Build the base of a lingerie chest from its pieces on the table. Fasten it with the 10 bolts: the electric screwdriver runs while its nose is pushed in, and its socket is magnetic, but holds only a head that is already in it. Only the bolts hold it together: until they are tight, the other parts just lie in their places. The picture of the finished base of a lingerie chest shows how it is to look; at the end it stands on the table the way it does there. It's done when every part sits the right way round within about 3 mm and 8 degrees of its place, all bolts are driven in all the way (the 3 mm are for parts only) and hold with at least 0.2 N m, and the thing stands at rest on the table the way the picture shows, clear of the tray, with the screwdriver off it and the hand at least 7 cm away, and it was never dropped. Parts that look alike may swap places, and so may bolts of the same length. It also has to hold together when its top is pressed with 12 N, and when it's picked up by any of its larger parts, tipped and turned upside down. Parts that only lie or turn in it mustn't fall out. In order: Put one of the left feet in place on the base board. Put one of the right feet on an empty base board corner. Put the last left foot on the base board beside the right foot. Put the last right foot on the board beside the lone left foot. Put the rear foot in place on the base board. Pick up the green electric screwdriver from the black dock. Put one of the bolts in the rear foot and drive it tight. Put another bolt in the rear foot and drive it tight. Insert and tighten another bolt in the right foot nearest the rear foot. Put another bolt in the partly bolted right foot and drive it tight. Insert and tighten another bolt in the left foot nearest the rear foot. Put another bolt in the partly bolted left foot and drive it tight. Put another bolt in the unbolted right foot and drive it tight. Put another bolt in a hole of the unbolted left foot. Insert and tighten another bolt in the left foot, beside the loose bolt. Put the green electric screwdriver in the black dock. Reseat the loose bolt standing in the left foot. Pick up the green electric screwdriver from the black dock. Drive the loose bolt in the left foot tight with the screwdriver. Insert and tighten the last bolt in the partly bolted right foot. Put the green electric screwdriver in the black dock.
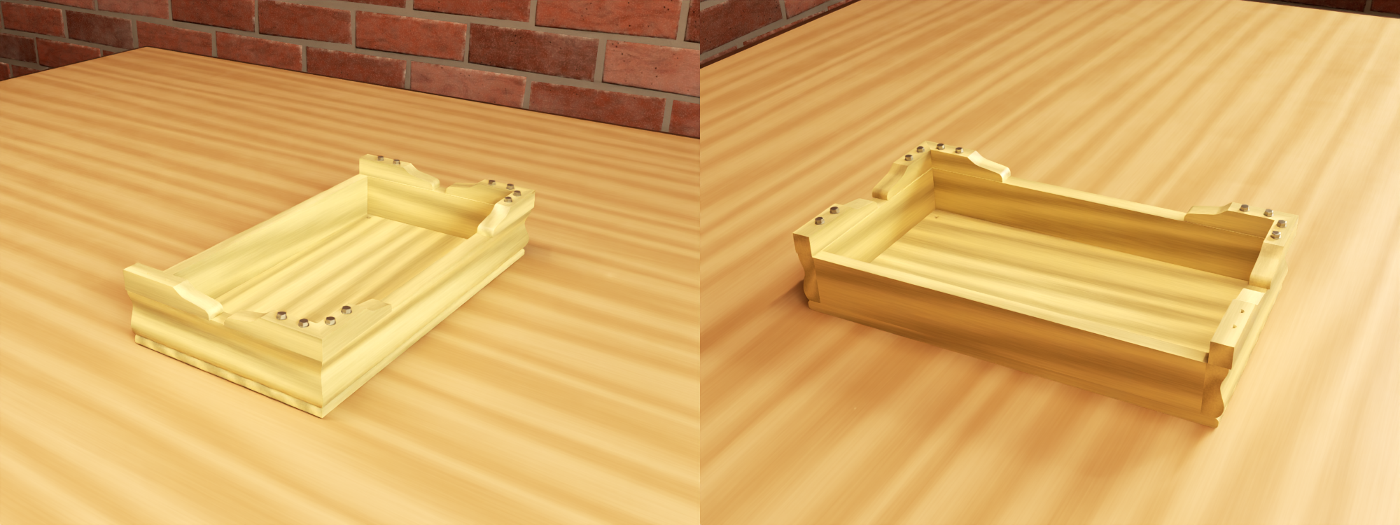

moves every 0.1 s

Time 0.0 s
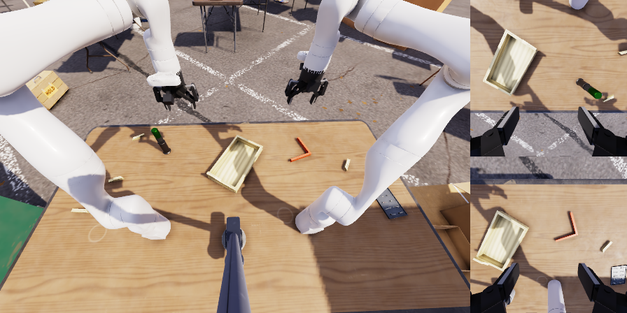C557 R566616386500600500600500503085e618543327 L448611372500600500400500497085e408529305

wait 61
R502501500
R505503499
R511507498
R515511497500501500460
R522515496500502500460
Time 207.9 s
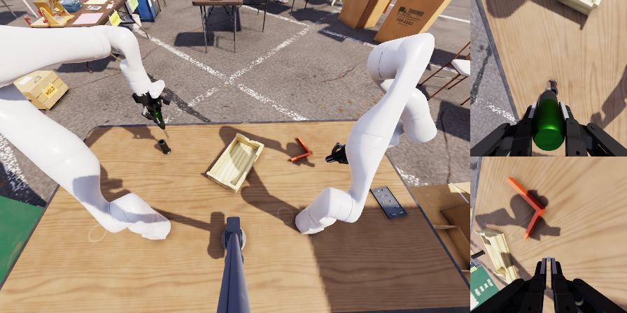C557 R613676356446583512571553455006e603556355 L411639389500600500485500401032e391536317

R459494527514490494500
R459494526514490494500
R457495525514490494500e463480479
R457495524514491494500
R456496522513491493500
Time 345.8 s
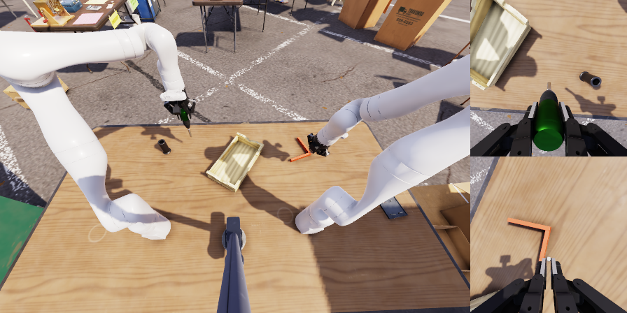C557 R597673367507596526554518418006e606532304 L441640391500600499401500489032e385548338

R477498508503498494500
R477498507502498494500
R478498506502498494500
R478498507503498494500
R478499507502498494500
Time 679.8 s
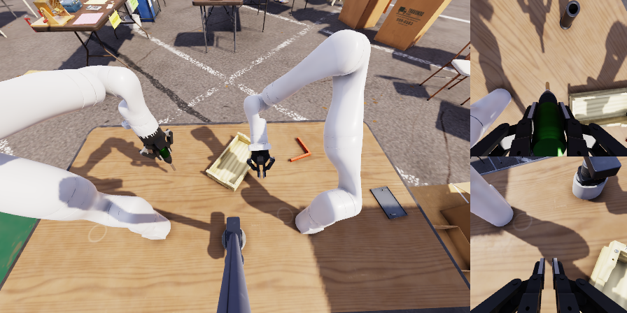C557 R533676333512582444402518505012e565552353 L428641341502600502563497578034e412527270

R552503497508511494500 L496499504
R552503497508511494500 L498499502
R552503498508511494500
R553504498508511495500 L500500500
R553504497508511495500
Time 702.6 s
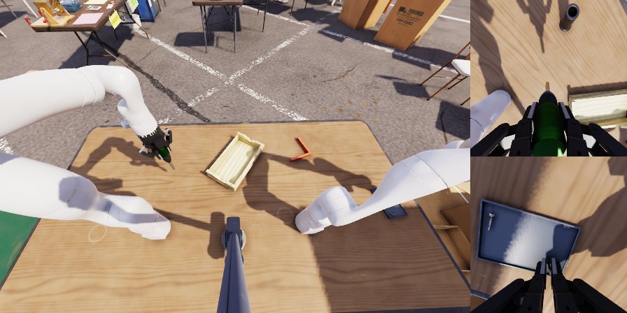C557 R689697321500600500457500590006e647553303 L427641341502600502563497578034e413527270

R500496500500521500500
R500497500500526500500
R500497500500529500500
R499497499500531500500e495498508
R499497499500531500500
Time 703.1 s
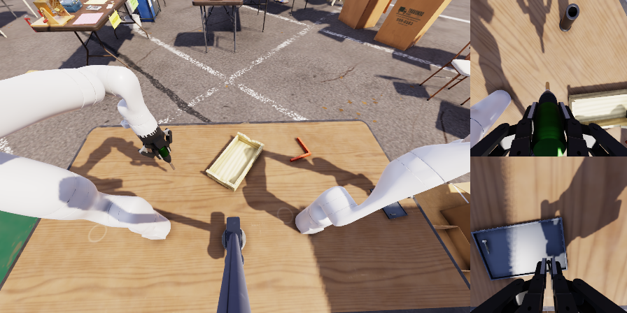C557 R689695321500600500503500600006e644552308 L427641341502600502563497578034e413527270

R499499499500530500500
R499501499500530500500
R499503499499531500500
R499504500499530500500
R499504500500526500500
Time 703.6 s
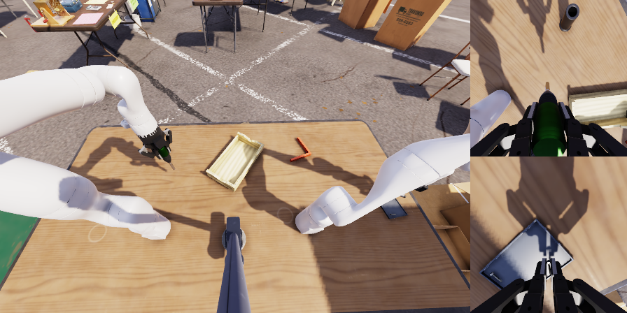C557 R688696321500600500556500583006e642552315 L427641341502600502563497578034e413527270

R500503499500521500500
R500504500500516500500
R500505500500511500500
R500506499
R499507501500501500500
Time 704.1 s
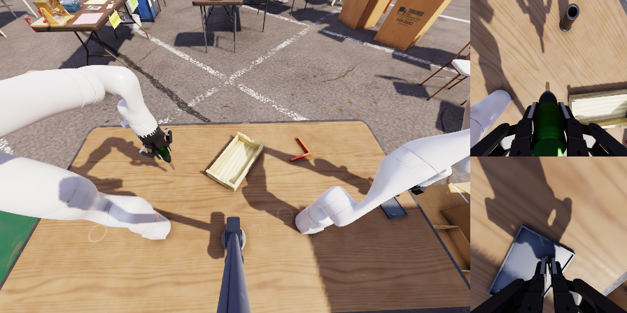C557 R688698321500600500576500565006e643554318 L427641341502600502563497578034e413527270

R500505500
R500503500500500500506
hold
hold
hold
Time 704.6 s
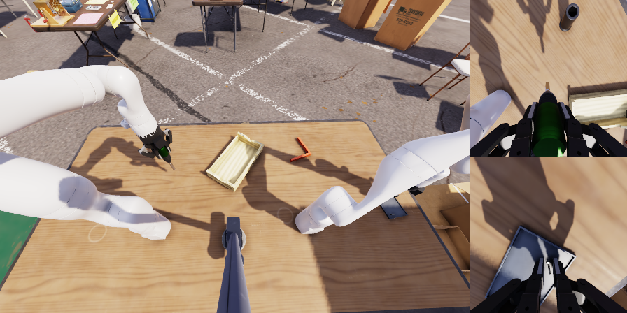C557 R688699321500600500576500565012e643555318 L427641341502600502563497578034e413527270

R499500500
R499497500
R499494500499500499500
R501493501496500496500
R500495501492500494500
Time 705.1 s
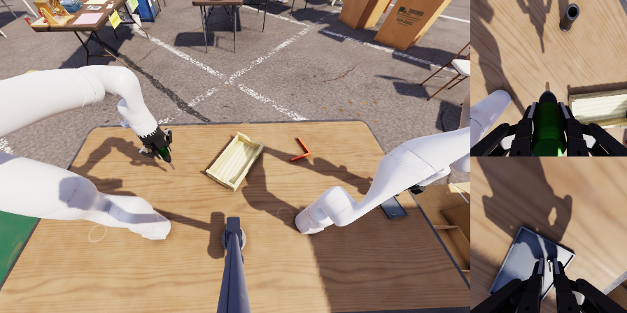C557 R688698321501600499576500565012e641553320 L427641341502600502563497578034e413527270

R500496500488500490500
R500496500485500487500
R500496501483500486500
R500496501482500485500
R499497501481500485500
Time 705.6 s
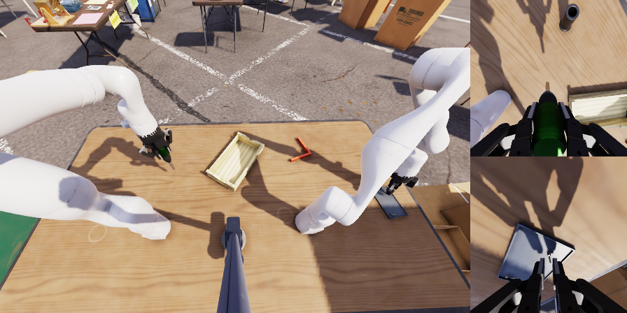C557 R688696321520595476576500565012e623558347 L427641341502600502563497578034e413527270

R499497502481500484500
R499497502482500485500
R499497502484500487500
R500497501487500489500
R500498501490499491500
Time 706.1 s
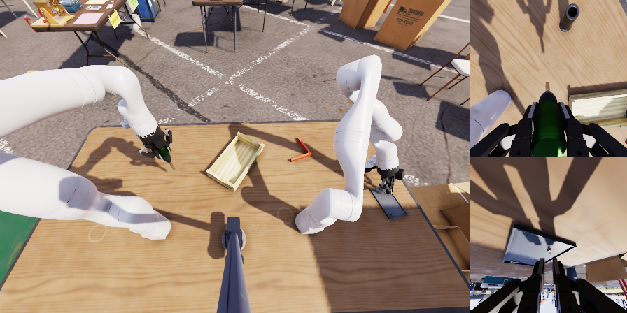C557 R687694321542575449577500564012e597580376 L427641341502600502563497578034e413527270

R500499501492499493500
R500500501494500495500
R500499501496500497500
R500499500497500498500
R499500500498500498500
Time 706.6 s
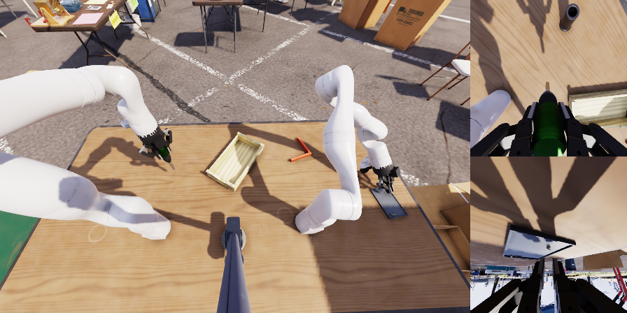C557 R687693322549566443576500565012e589592383 L427641341502600502563497578034e413527270

R499501501498500499500
R499500500
hold
hold
hold
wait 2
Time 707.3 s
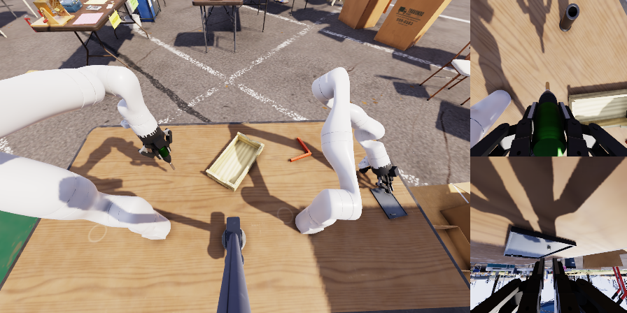C557 R687693322549565442576501565012e587594384 L427641341502600502563497578034e413527270

R500500500500500499500
hold
R500500500500500500500
hold
hold
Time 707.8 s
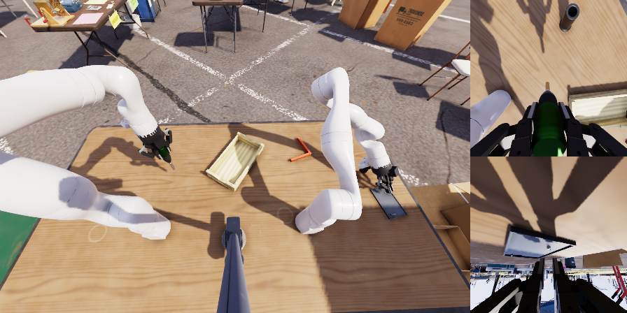C557 R687693322549564442576500565012e587594384 L427641341502600502563497578034e413527270

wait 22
R500501500
R500503500500499500500
R500505499500497500500
R500506499500496500500
R500507500500496500500
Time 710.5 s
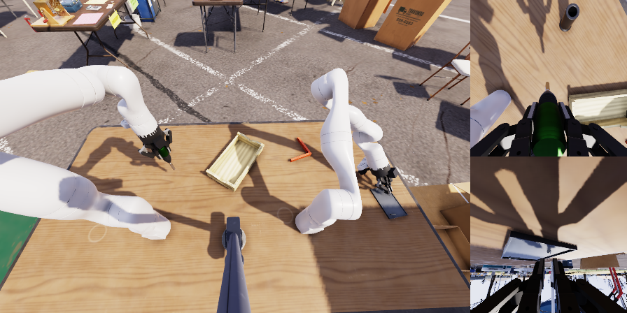C557 R687696322552565444573500568012e587595384 L427641341502600502563497578034e413527270

R500507501500496500500
R500506499500496500500
R500505499500497500500
R501504500500498500500
hold
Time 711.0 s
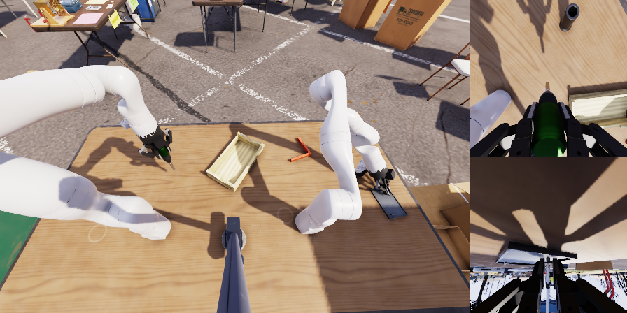C557 R687698322555564446570500571012e586597385 L427641341502600502563497578034e413527270

R500501499500499500500
R500502499
hold
hold
R500502500500500500494
R500502500500500500494
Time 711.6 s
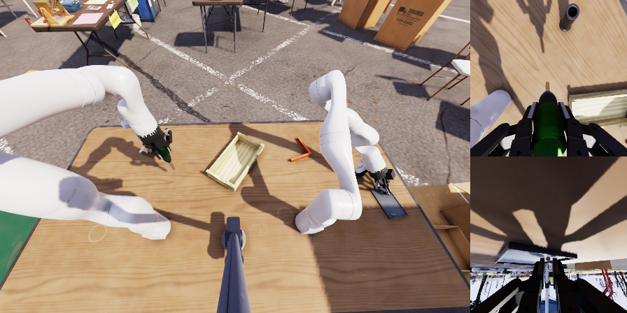C557 R687698322555564447569500572012e586597385 L427641341502600502563497578034e413527270

R500502500500500500494
hold
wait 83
R501500500
R502497499
R503490497
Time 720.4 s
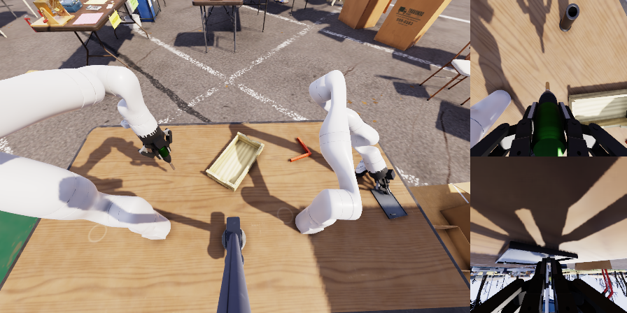C557 R687698322555564447569500572006e586597385 L427641341502600502563497578034e413527270

R502483494
R493480495500499501500
R480479496499498502500
R465482499497497504500
R455486500495495507500e463475487
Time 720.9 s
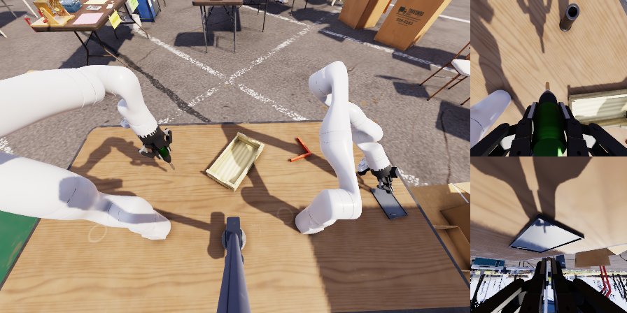C557 R680688319554565447567503574006e579586381 L427641341502600502563497578034e413527270

R450491502493493510500
R451493502492491512500
R451495503491490514500
R452496503491490515500
R453496502491490515500
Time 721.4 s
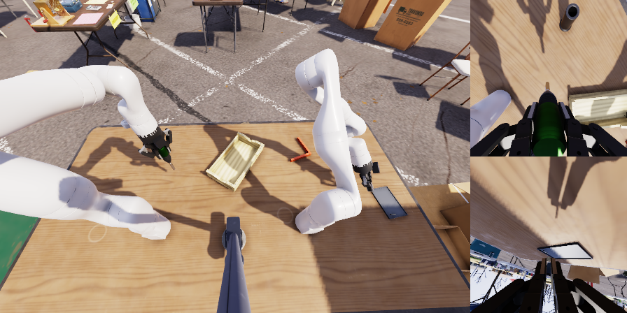C557 R654684321548569447551527582006e561572371 L427641341502600502563497578034e413527270

R452496501491489515500
R452496502492489515500
R453497503492489515500
R453497504492489515500e491477475
R453498504493489515500
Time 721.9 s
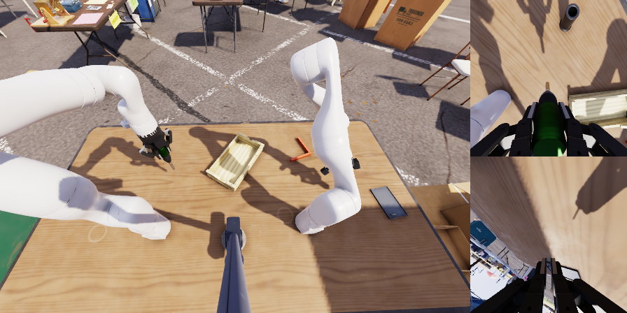C557 R629682322541573446522550584006e552560357 L427641341502600502563497578034e413527270

R453497503493489515500
R452497503493489515500
R451496505494489515500
R451496505494489515500
R452496504494488515500
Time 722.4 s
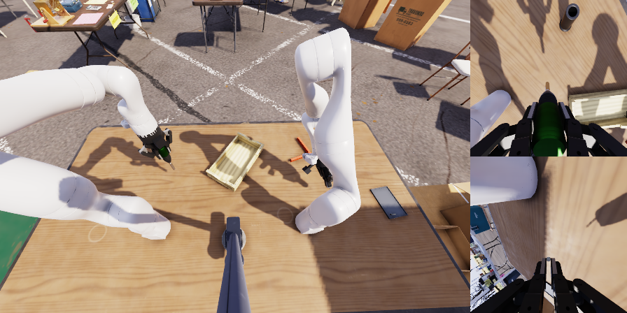C557 R604680324533577445490561579006e549550344 L427641341502600502563497578034e413527270

R452496504494488516500
R452496504495489516500
R452496504495489516500
R451497504495488516500
R451497505495488516500
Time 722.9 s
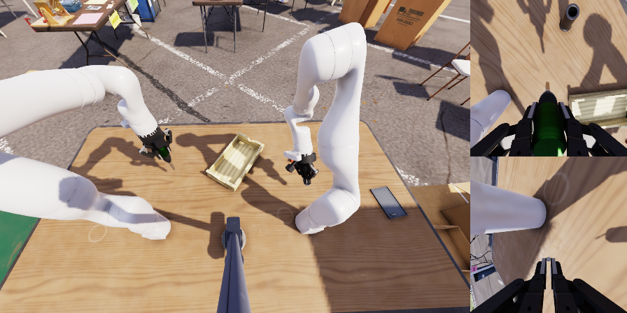C557 R582678326526579444460561568006e549544336 L427641341502600502563497578034e413527270

R451497504496488516500
R451497504496488516500
R451497504496488516500
R452497504497488516500
R452496504497488516500
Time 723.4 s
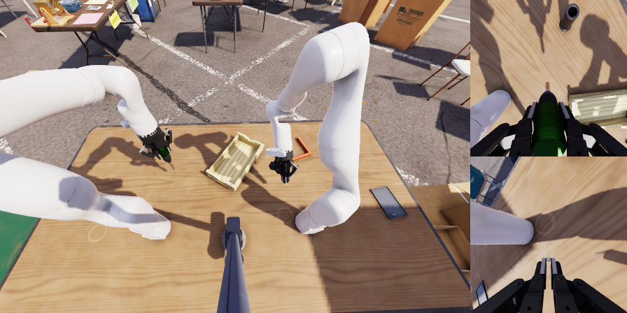C557 R554676328516581444428549549006e548543333 L427641341502600502563497578034e413527270

R451496504497488515500
R451497504498488515500
R451497504498488516500
R451497505498488516500
R451497504498488516500
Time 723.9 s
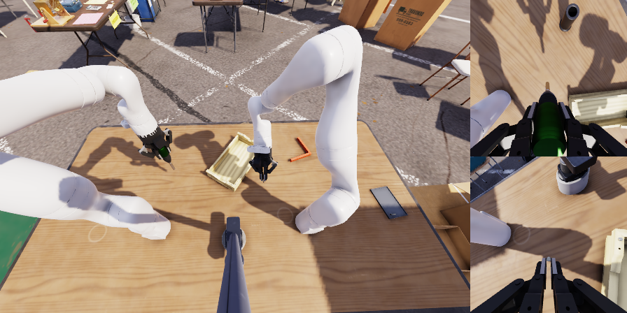C557 R529674329508582443408528528006e545545334 L427641341502600502563497578034e413527270

R451497503499488516500
R451497503499488515500
R452499503499490513500
R456500504500492510500
R462502503500495507500
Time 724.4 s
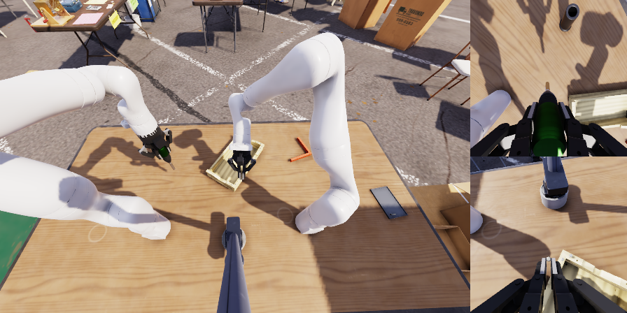C557 R507672331500582443401507509006e540549338 L427641341502600502563497578034e413527270

R468504502500498504500
R475507502500499502500
R481508503
R489510502
R495509500
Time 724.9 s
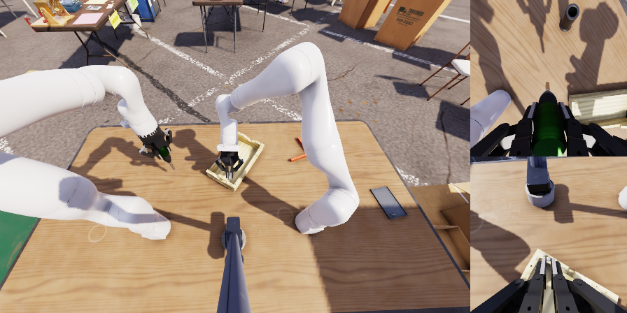C557 R492676332499582443400502505006e534554340 L427641341502600502563497578034e413527270

R499508500
R500506500
R500504501
R500502501
R500502500
